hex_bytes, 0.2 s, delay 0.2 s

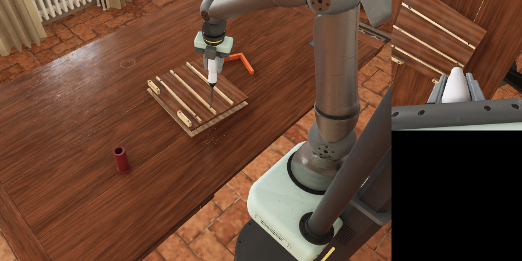R 57 719 863, 3 99 11, 95 0 -30, 34. Base. Camera 963, 0 77 63, 100 0 0

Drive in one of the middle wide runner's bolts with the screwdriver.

7FE80682C800800800C73800800800
